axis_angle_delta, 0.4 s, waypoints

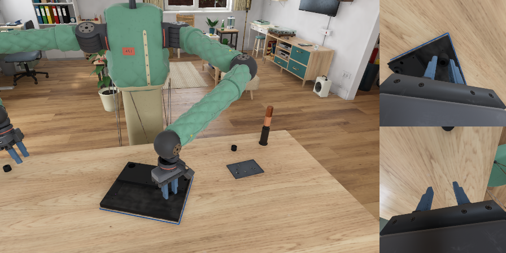R 560 -535 87, 16 26 -95, -99 8 -15, 48. L 907 75 114, 0 0 -100, 50 -86 0, 28. Base. Camera 1531 20 758, -84 17 -51, 19 98 1

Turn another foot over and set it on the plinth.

right position: -3.1 -8.1 -1.9; rotation: -0.68 0.51 -0.52 16.4
left position: -0.1 0.0 0.0; rotation: 0.76 0.63 -0.16 0.1; gripper: 0.0
base: 0.0 0.0 0.0
